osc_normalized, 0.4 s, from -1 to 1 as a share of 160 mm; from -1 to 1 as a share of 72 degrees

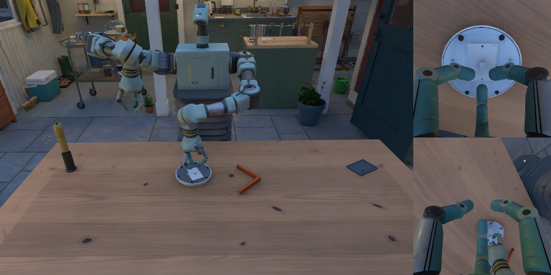R 457 -291 1060, -18 -15 -97, -45 89 -5, 32, tips 0 -24 147, 21 12 147, -21 12 147. L 548 -41 816, 8 4 -100, 82 -57 4, 24, tips 0 20 132, 17 -10 132, -17 -10 133. Base. Camera 1533 26 1545, -86 -1 -51, 0 100 -1

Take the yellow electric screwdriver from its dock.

[0.027, -0.225, -0.007, 0.049, 0.015, 0.218, 0.51, 0.000, -0.010, -0.001, 0.013, 0.005, 0.000, -0.008, 0.002, -0.001, -0.004, 0.038, 0.161, 0.000, 0.000, 0.000, 0.67, 0.000, 0.000, 0.000, 0.000, 0.000, 0.000, 0.000, 0.000, 0.000, 0.000, 0.000, 0.000]
